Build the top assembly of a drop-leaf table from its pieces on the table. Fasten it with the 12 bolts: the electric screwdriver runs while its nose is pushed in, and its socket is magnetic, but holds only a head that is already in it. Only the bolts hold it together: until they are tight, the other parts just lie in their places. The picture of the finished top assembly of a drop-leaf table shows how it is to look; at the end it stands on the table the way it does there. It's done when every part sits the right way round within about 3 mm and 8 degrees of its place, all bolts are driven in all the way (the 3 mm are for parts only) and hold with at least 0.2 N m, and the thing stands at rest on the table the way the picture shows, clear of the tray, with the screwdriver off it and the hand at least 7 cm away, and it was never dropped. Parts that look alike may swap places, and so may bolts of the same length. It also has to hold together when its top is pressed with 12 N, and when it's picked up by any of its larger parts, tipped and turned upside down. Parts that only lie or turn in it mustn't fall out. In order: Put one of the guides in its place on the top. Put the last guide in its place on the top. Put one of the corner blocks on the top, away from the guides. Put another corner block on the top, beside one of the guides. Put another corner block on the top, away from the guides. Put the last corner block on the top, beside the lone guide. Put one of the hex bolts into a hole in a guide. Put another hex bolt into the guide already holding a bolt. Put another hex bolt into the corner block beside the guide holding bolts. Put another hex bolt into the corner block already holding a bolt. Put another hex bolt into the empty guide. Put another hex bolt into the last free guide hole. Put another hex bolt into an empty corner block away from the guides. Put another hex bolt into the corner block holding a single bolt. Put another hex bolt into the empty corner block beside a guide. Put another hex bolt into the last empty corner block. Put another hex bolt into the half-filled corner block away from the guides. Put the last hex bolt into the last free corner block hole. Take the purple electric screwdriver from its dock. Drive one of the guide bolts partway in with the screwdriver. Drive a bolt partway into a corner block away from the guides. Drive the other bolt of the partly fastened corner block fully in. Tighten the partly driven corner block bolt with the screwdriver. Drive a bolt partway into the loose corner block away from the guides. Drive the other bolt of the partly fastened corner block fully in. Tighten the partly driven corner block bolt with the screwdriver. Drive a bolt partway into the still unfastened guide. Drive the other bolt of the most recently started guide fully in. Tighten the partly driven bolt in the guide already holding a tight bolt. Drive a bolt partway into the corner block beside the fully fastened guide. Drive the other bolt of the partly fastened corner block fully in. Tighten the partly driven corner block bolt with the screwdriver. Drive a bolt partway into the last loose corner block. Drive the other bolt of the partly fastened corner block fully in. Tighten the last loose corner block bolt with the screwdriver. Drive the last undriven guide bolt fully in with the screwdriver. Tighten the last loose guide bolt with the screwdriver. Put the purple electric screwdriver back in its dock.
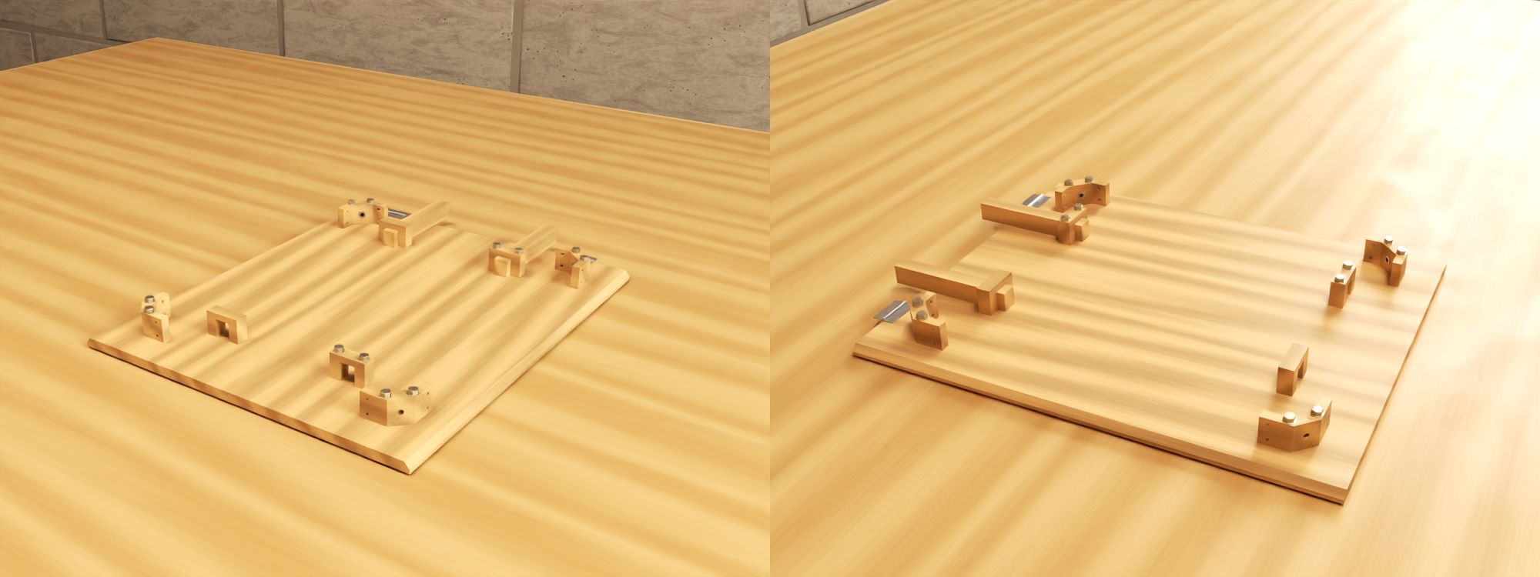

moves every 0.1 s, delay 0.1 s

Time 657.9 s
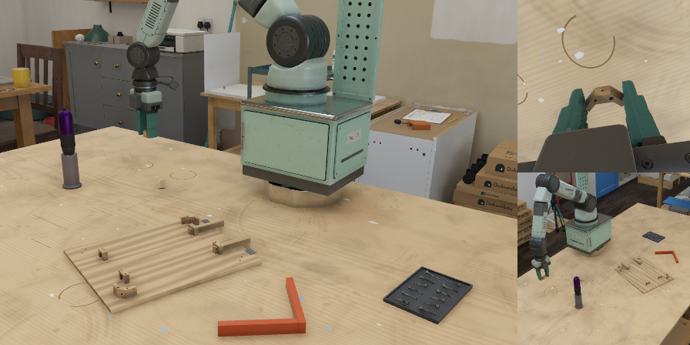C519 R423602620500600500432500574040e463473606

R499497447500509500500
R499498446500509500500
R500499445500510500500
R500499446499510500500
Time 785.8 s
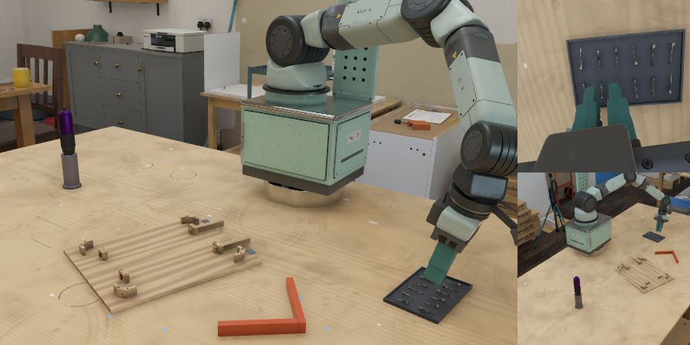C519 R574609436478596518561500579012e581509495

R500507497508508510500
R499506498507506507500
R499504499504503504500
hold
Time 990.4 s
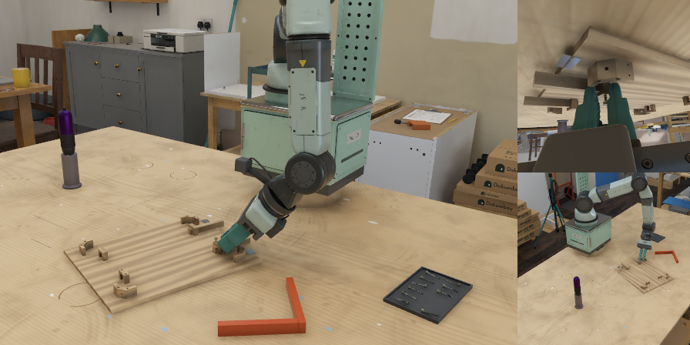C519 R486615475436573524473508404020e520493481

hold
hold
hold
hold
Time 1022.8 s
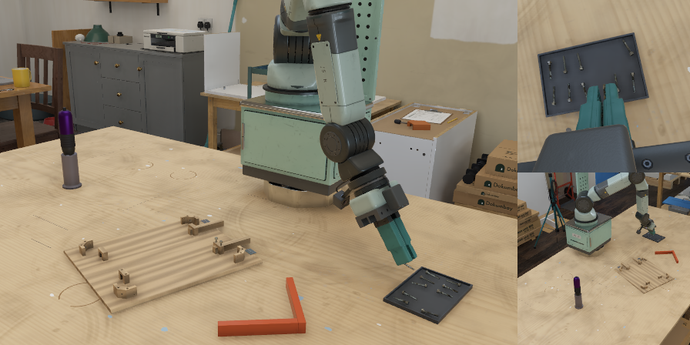C519 R565607448541582460431500428006e523480487

R465488508515501515500
R462491509516501516500
R459493510517502517500
R454495511519502518500
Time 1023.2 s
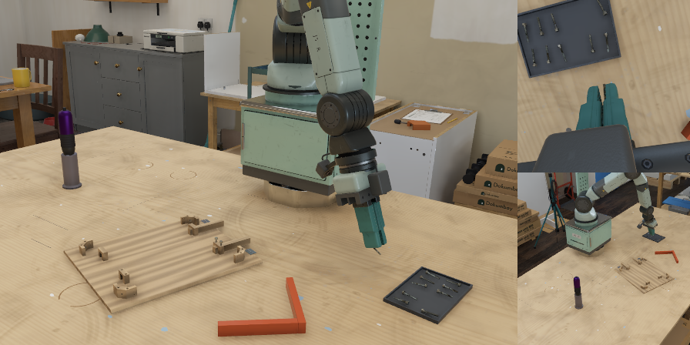C519 R551602451523595478430500429006e517472493

R453496511520502519500
R453498511520501519500
R453500511520501519500
R453502511520502519500
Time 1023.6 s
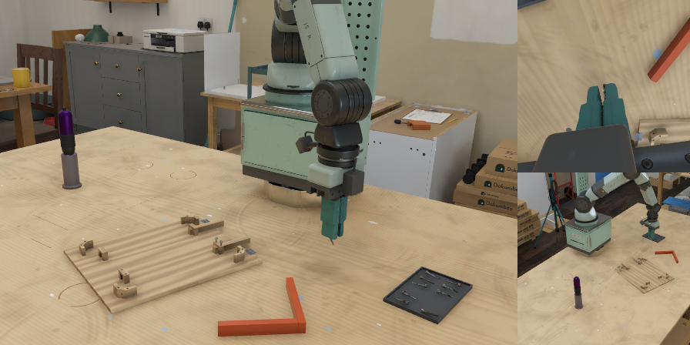C519 R532600456498600504427501431006e514472493

R457503510519502518500
R460504509518501516500
R462506508517501515500
R467507507515501514500
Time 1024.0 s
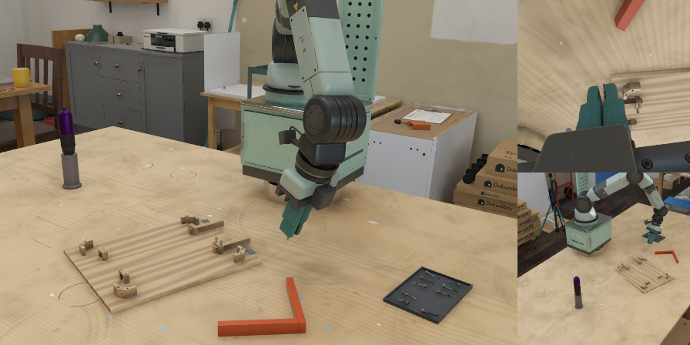C519 R514600460474592531425502433006e516480488

R471510507513501512500
R475512506511500510500
R481513504509500508500
R491511501506500505500
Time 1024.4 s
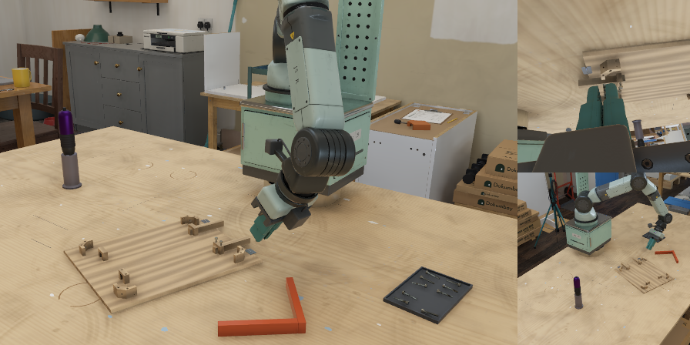C519 R501604463461578548424502435006e517491482

R496507500503500503500
hold
R500501500
hold
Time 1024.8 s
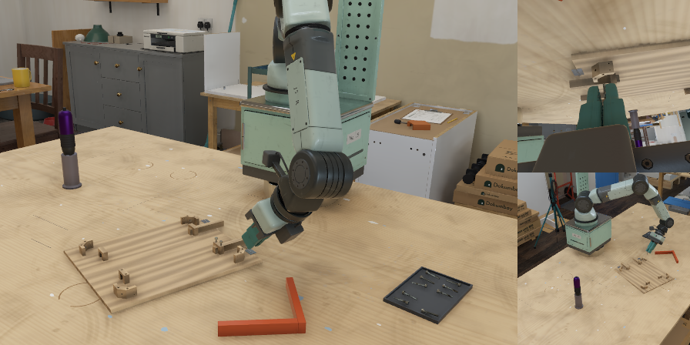C519 R499607463457573552424502435006e518497479

hold
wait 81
R498500504
R495500508501498499500
R492504510502497498500
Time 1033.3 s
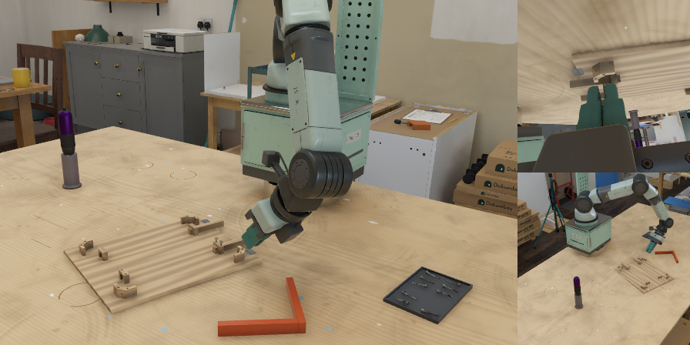C519 R498607465457573552424502435006e518497479

R492508509502498498500
R495510506501499499500
R498507503
R500505501
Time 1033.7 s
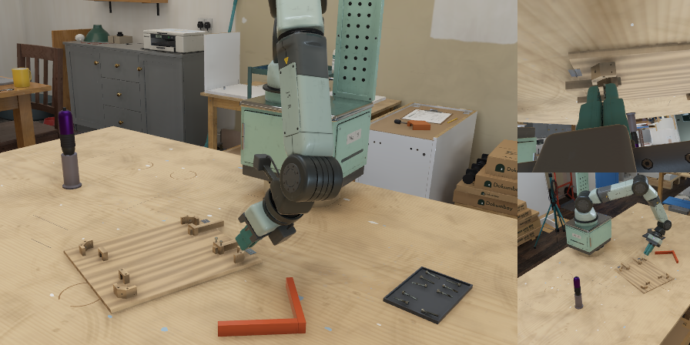C519 R496610468457573553426505433006e516497479

hold
hold
R500500499
hold
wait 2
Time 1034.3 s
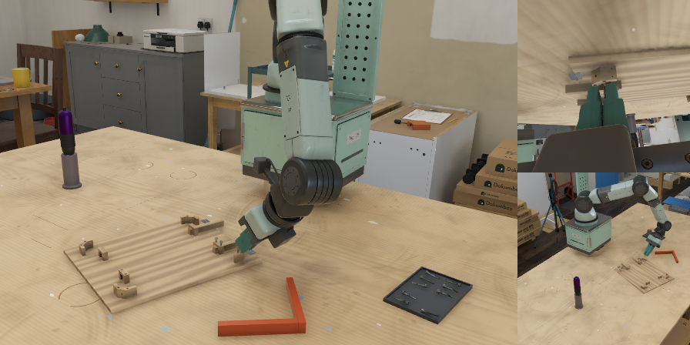C519 R496611468457573553426505432006e516498479

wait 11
R500501500
R500502500
R500502500
R500502500
hold
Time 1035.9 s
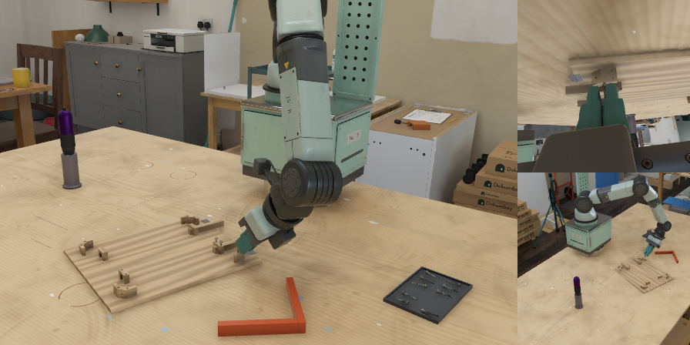C519 R496612468457573553426505433006e516499479

R500501500
R500501500
hold
R500501500
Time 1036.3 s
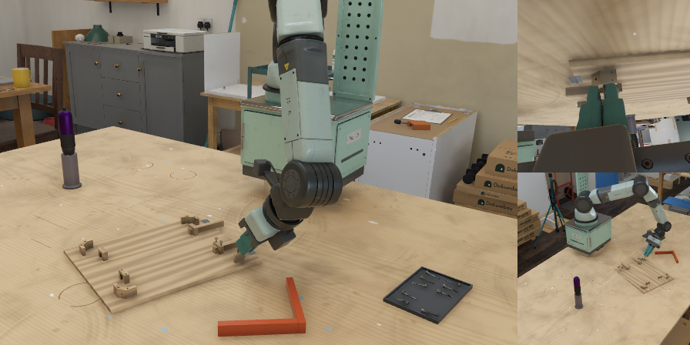C519 R496612468457573553426505432006e516499479

R500501500
R500502500
hold
R500502500
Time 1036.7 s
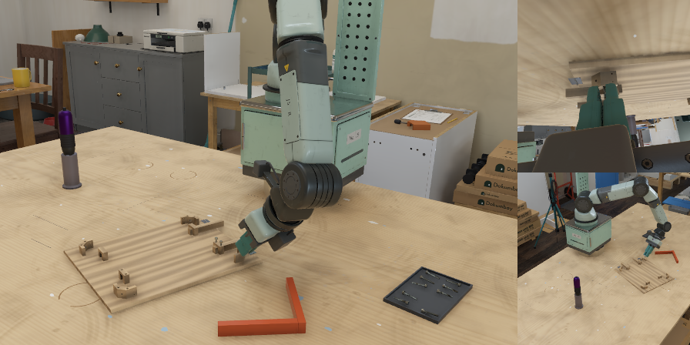C519 R496613468457573553426505433006e516500479

hold
hold
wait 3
Re506499500
hold
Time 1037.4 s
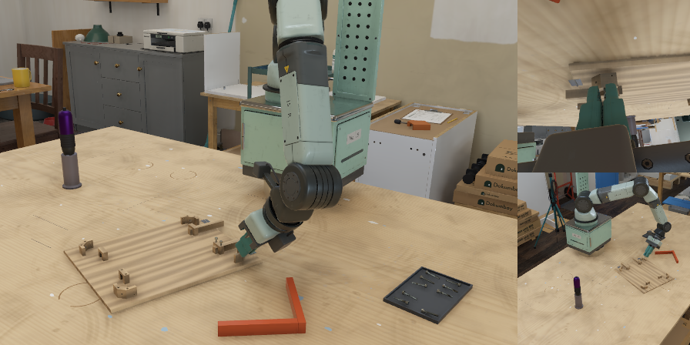C519 R496613468457573553426505432006e516500479

hold
hold
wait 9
R500502500
R499503500
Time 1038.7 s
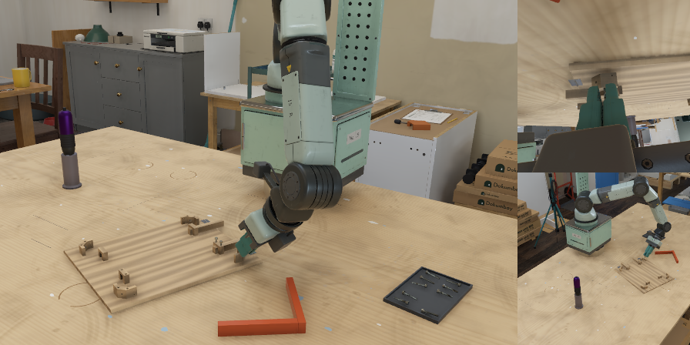C519 R496613468457573553426505432006e518500478

R499504500
R499503500
R499503500
R500503500
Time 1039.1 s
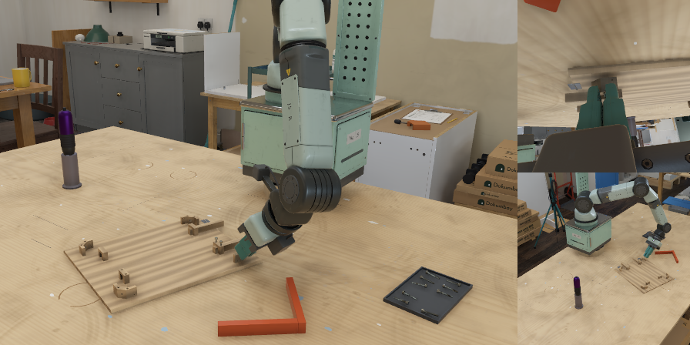C519 R496615468457573553426505432006e518501478

hold
R500501500500500500514
R500500500500500500504
hold
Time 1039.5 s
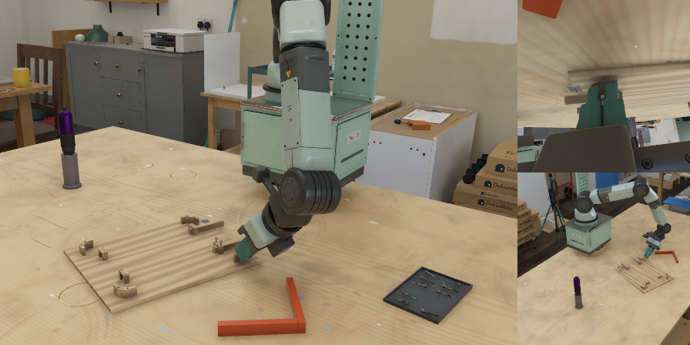C519 R496615468457573553426505432006e518502478

hold
hold
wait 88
R500499500
R500492500
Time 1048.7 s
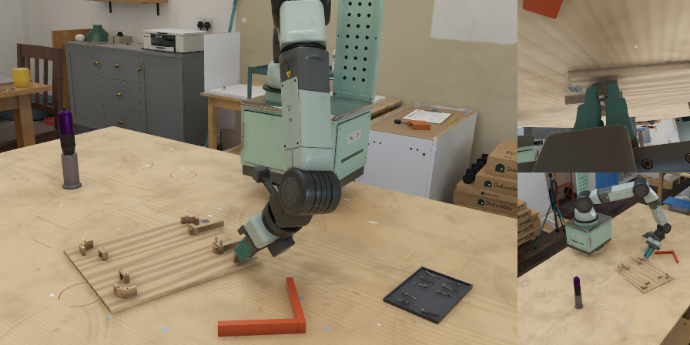C519 R496615468457573553426505433010e518502478

R503486499499500499505
R517482497496500497500
R531482495493500494500
R539485494490500491497
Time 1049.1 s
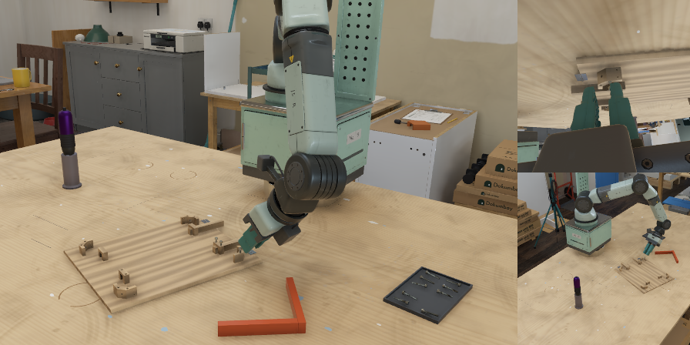C519 R500610467459576550427504432015e518497480

R541490494488500489500
R545493493486500487500
R550495491484501485500
R551496491483501484500
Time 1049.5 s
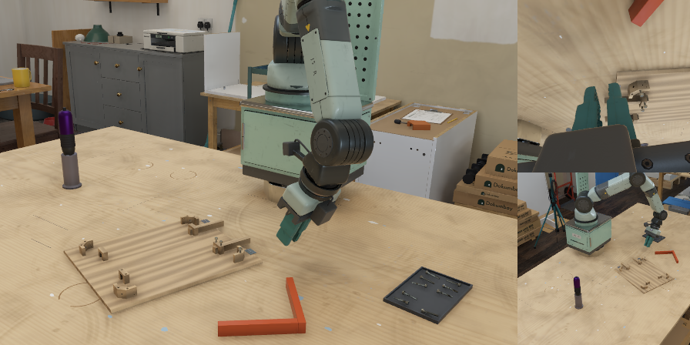C519 R518605464472590534427504431012e521485484

R554496491482501484500
R555496491481500483500
R555497491481500483500
R553498492482500483500
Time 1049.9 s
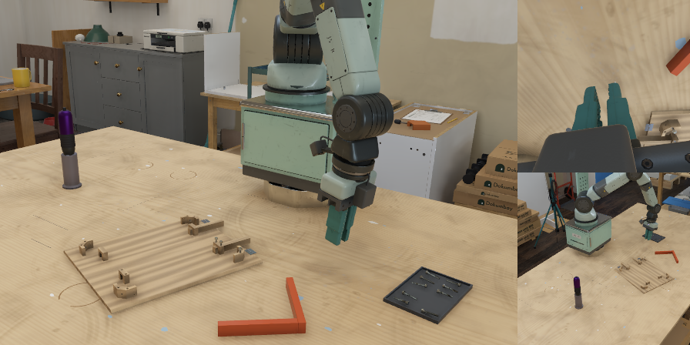C519 R540604460494599509428502431012e523476490

R554500493482500483500
R553502492482500484500
R551504493483500484500
R546507493484500485500
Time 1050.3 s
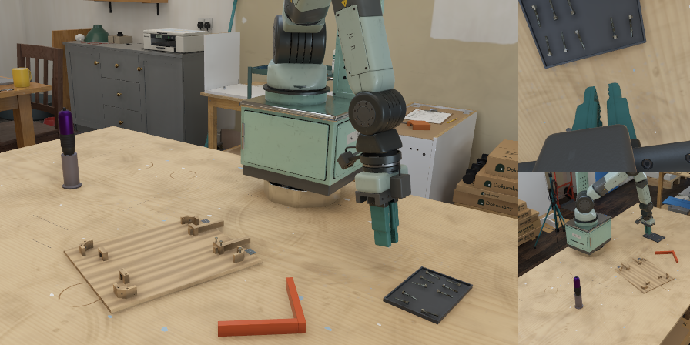C519 R562604456516597484428501431012e531472492

R539510495485500487500
R531514496487500488500
R522517497490500491500
R511515498493500494500
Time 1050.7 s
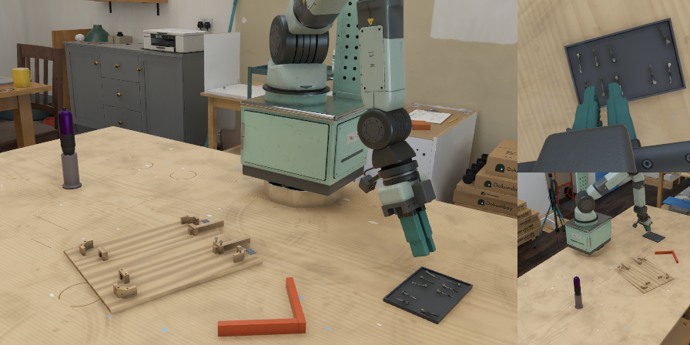C519 R577609454533588466428501431012e546477492

R504509499496499497500
hold
hold
R500501500
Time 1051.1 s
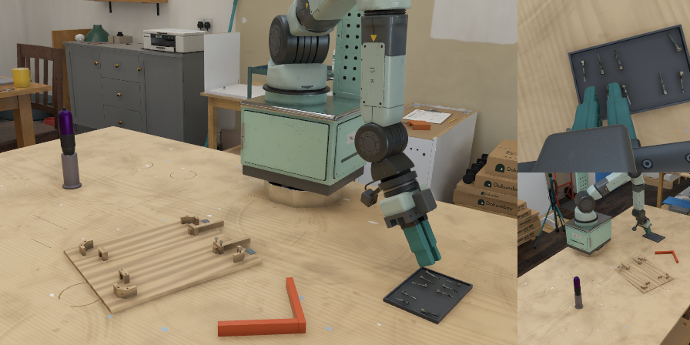C519 R579612454537585462429500430012e549482489

hold
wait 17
R500502500498500498500
R499504500495501495500
R498508500493501493500
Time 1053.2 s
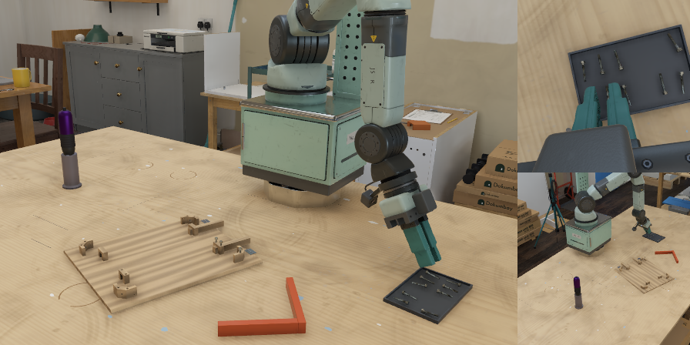C519 R579612454538584461429500430012e549483489

R498511500491500491500
R498512501492500492500
R499509501
R500505500
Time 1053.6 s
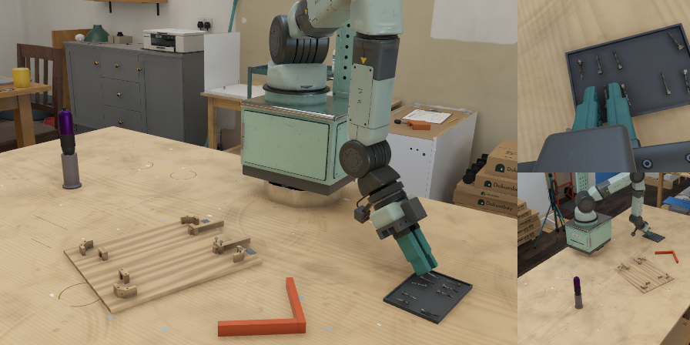C519 R578616454546575453428500430012e548491484

R501503500
hold
hold
hold
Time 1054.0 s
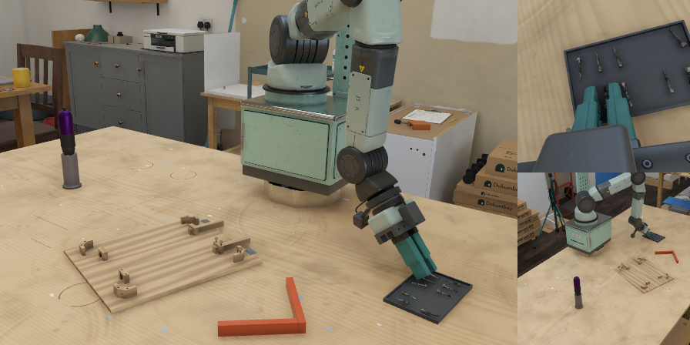C519 R578618455547574452428500431012e548493484

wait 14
R500501500
hold
R500501500
R500501500
hold
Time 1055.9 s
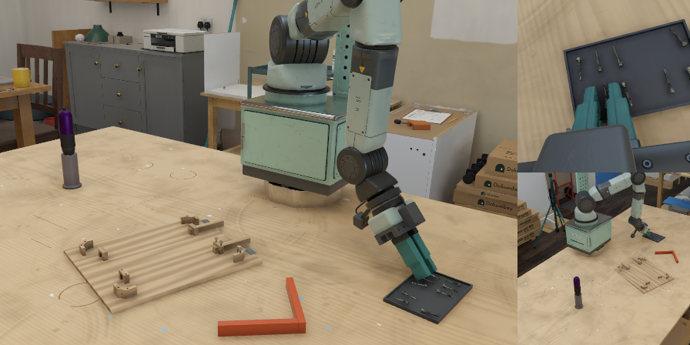C519 R578618455547574452428500431012e548493483

R500501500
R500501500
R500502500
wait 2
R500501500
hold
R500501500500500500488
hold
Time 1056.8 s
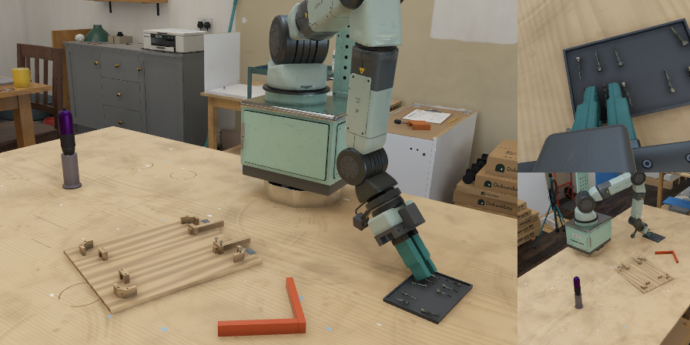C519 R578619455547574452428500430012e548494483

hold
hold
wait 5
Re472502493
hold
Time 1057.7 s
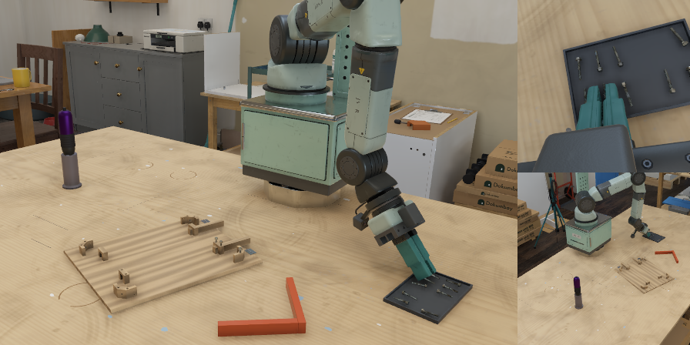C519 R578619455547574452428500430006e548494483

hold
R500501501
hold
hold
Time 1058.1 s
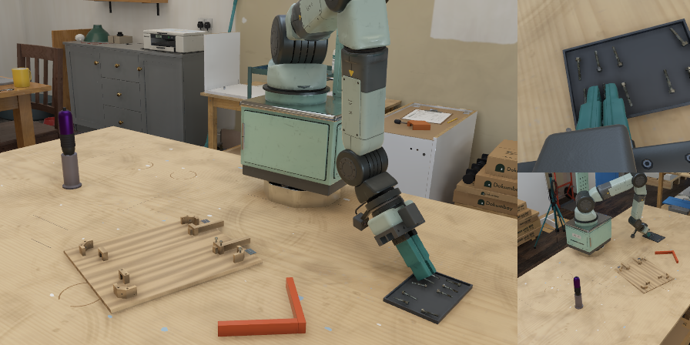C519 R578619454547574451428500430006e541494481

R500501500
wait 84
R500499500
R500493500
R498484501501499501500
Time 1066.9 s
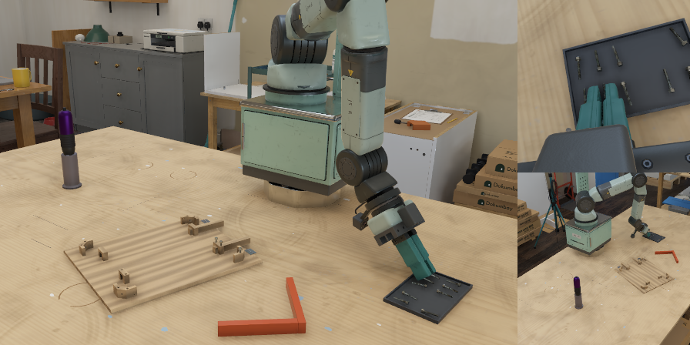C519 R578618455547574452428500430006e541494481

R492474502503496503500
R485470503506493506500
R479474504508490508500
R475480505509488510500
